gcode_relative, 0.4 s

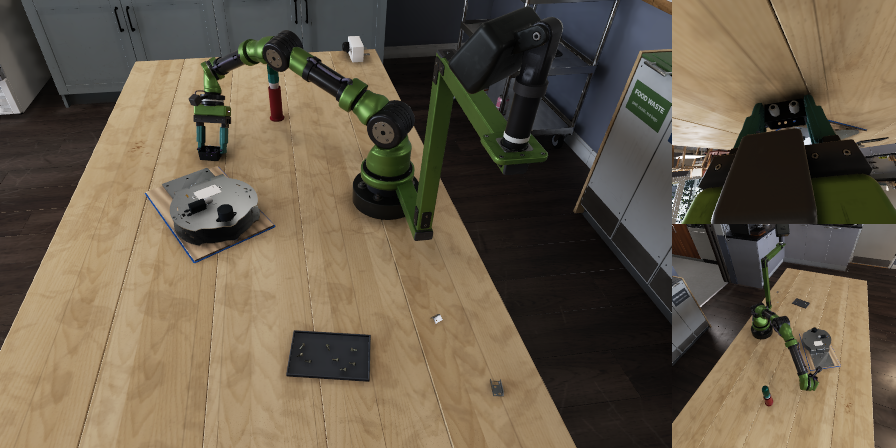R 455 -277 19, 12 48 -87, -97 26 1, 56. Camera 250 957 765, -9 -75 -65, -99 13 0

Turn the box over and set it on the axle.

G91 G1 X-0.5 Y0.3 Z38.6 A-2.4 B0.7 C-1.5 S45.6
